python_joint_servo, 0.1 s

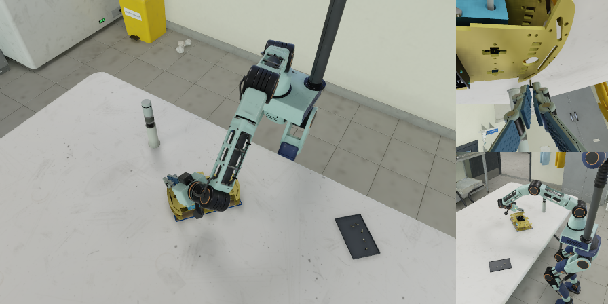R joints -15 64 -9 66 -42 83 -48, 590 -107 834, -21 -80 -56, 97 -26 0, 6. Torso joints 279. Base. Camera 1087 396 1830, -55 -31 -77, -52 85 3
arm.servo_j([-0.268, 1.113, -0.152, 1.144, -0.727, 1.442, -0.832])
arm.gripper.move(0.006)
torso.move(0.279)
base.move(0.000, 0.000, 0.000)

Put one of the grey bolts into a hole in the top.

arm.servo_j([-0.267, 1.121, -0.151, 1.134, -0.726, 1.444, -0.833])
arm.gripper.move(0.000)
